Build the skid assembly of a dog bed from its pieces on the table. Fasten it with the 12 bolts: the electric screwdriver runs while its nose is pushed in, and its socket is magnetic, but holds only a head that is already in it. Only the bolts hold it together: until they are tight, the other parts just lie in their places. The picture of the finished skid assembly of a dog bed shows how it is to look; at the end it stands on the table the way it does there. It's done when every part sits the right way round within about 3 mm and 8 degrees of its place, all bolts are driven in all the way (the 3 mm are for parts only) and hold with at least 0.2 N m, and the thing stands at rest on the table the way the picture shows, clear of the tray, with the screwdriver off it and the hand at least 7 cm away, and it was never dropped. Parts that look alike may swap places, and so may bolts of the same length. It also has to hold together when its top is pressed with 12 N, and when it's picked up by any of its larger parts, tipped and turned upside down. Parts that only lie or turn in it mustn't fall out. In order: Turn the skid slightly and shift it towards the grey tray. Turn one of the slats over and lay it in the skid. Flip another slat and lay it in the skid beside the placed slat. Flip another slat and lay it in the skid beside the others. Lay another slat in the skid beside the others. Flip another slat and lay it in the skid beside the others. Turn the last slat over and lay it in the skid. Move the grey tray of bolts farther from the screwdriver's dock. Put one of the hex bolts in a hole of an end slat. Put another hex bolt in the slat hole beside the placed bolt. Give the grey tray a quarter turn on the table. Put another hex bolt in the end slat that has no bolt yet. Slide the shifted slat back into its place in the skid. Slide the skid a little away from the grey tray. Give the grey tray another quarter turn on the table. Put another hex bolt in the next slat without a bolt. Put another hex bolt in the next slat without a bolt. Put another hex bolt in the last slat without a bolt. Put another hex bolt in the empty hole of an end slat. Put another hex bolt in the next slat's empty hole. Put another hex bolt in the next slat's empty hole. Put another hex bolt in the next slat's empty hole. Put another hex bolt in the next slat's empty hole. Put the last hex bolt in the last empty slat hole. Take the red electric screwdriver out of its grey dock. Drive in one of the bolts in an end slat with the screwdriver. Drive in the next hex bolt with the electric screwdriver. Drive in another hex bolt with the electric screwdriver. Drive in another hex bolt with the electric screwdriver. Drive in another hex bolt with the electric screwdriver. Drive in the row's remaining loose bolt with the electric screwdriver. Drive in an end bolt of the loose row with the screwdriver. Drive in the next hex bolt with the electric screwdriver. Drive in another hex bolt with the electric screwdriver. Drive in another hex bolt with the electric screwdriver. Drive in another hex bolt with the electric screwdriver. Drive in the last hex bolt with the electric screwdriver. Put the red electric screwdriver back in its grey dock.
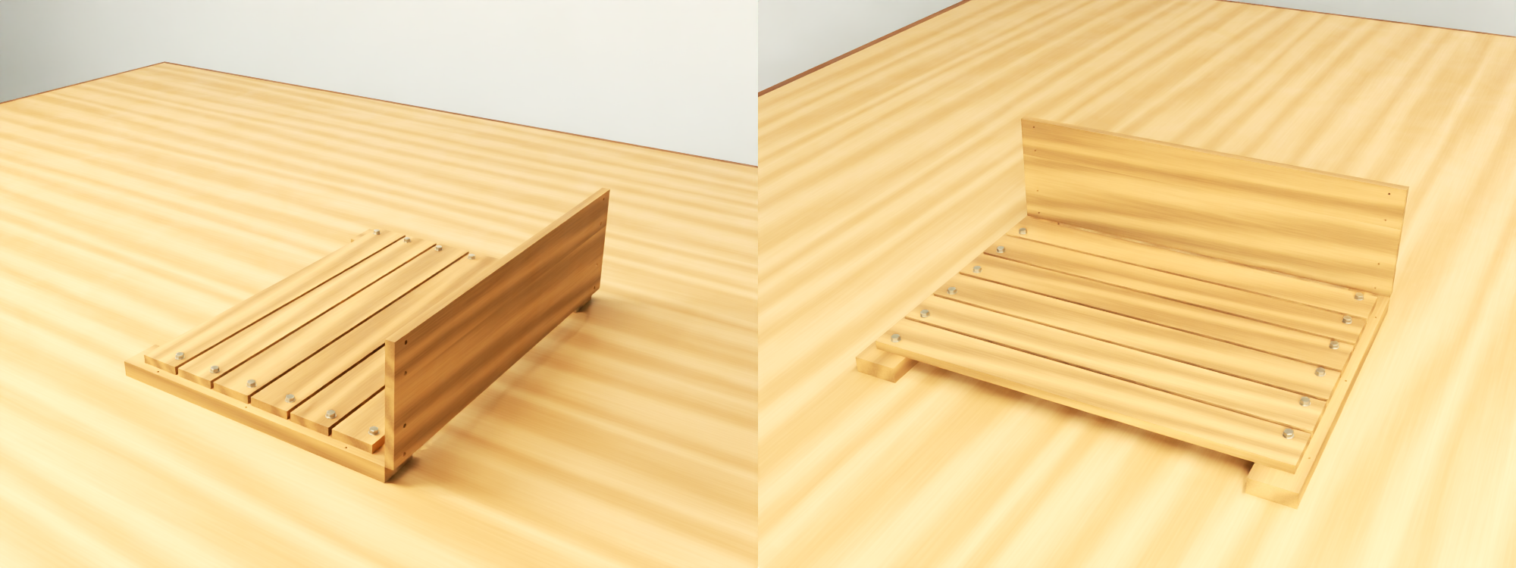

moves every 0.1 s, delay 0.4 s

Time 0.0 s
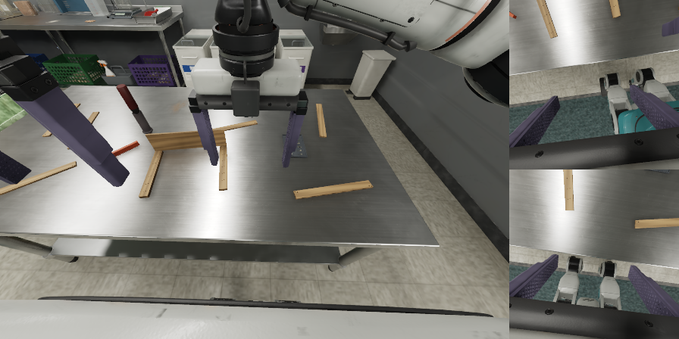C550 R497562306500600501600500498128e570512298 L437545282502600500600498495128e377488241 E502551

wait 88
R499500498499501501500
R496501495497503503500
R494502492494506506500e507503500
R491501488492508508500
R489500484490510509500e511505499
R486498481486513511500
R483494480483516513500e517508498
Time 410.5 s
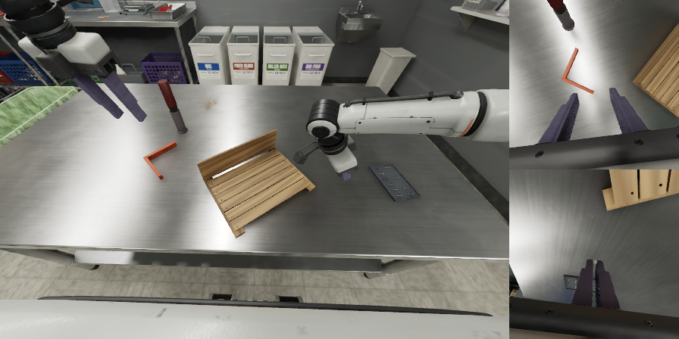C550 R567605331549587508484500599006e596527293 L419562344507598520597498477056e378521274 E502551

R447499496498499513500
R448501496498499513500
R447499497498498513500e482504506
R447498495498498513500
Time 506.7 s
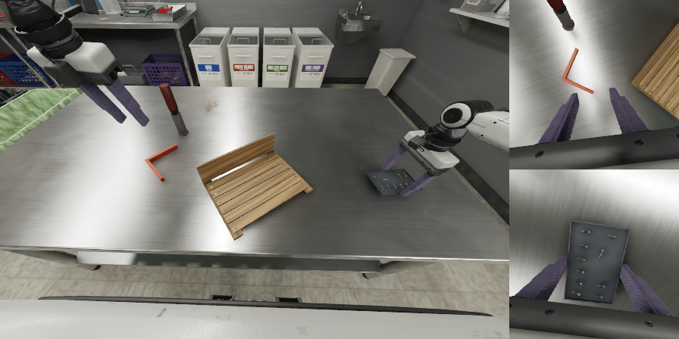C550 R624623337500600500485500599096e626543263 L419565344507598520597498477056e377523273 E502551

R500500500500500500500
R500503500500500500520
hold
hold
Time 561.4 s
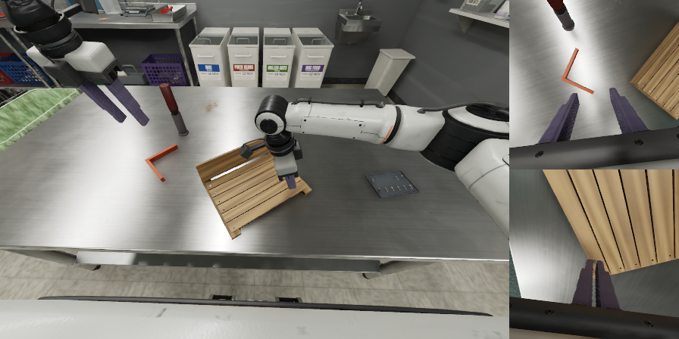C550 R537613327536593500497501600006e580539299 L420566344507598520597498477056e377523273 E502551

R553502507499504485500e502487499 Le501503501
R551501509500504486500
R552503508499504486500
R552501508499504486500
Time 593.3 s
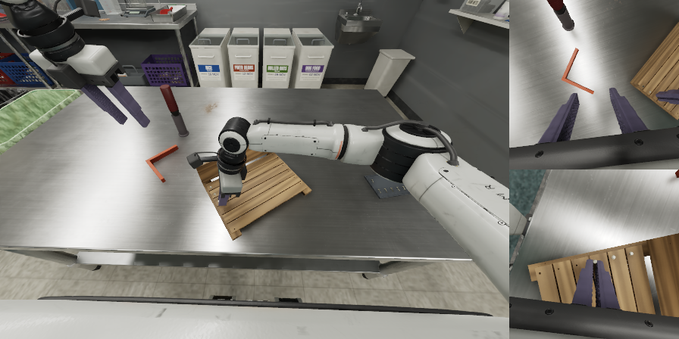C550 R474622317474597495478499598006e562548300 L419566344507598520597498477056e377523273 E502551

hold
R500502500499500500500
hold
R500502501500501500500
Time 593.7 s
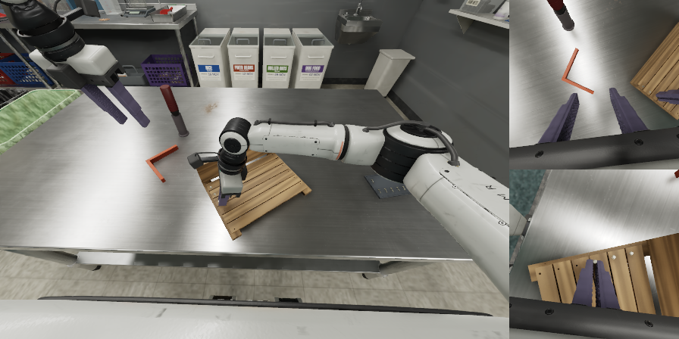C550 R474622317474597496479499598006e563549300 L420566344507598520597498477056e377523273 E502551

R499502504
R499502506
R500502505
R501502505
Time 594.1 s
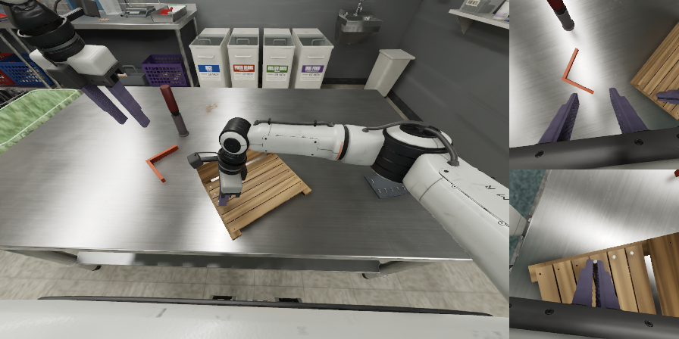C550 R474622317474596495480500598006e563549300 L420566344507598520597498477056e377523273 E502551

R500501502
R499500500
R499499500
R499498499500499500500
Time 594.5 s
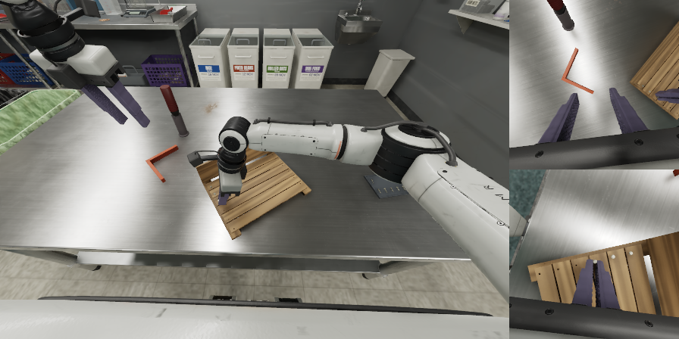C550 R474622317474596494480500598006e562549300 L420566344507598520597498477056e377523273 E502551

R499499499
R499501499
R499503499
hold
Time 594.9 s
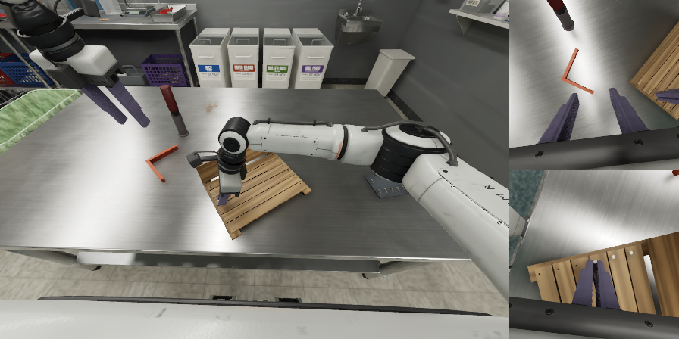C550 R474622317474597495480500598006e562549300 L419566344507598520597498477056e377523273 E502551

R499502499
R499503500
R500502500500501501500
R501502500
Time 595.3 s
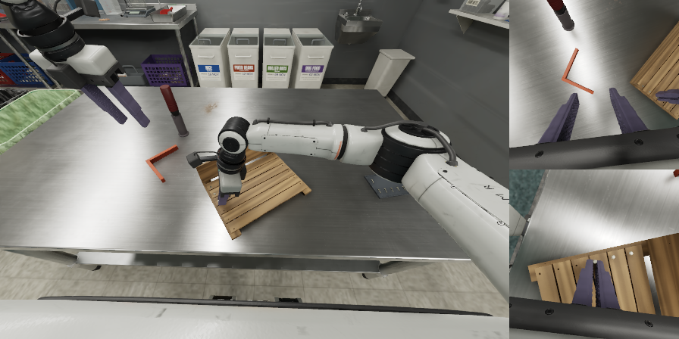C550 R474622317475597495479499598006e562549300 L419566344507598520597498477056e377523273 E502551

R503502503
R504502504
R505502503
R506503503
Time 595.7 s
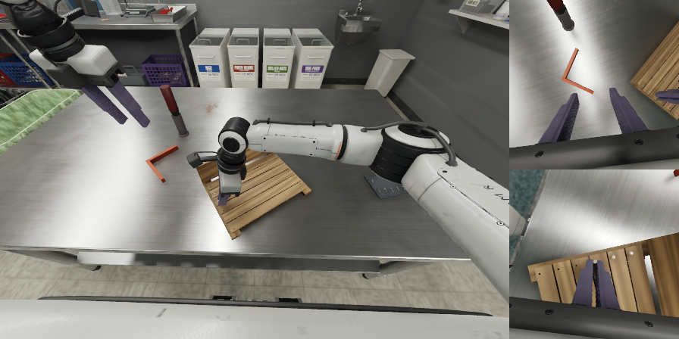C550 R474622317474596496480499598006e563549300 L420566344507598520597498477056e377523273 E502551

R506503504
R505503503500500498500
hold
R503503501
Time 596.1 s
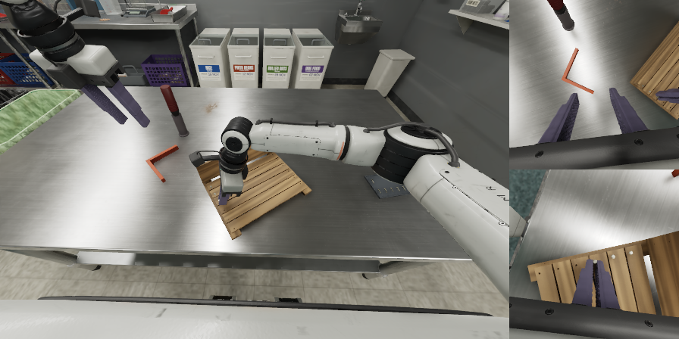C550 R475622318473596495480500598006e564549300 L420566344507598520597498477056e377523273 E502551

R502503501
hold
R501503500
hold
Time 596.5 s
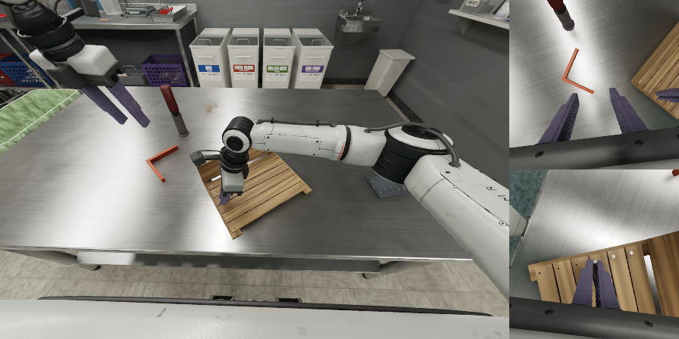C550 R475622318473596494479500598006e564549300 L420566344507598520597498477056e377523273 E502551

hold
hold
R502502499
hold
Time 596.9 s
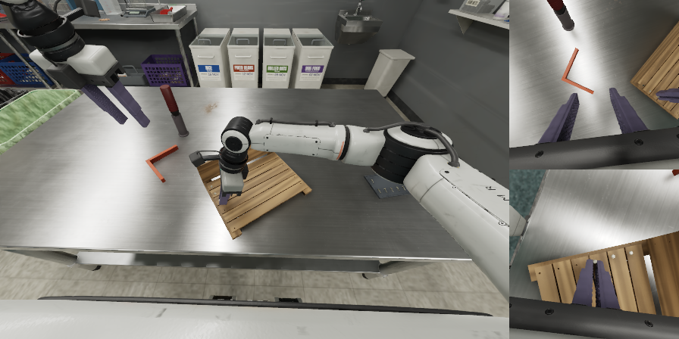C550 R475622318474596495480500598006e563549300 L419566344507598520597498477056e377523273 E502551

R503502498
R503503497
hold
R503503496
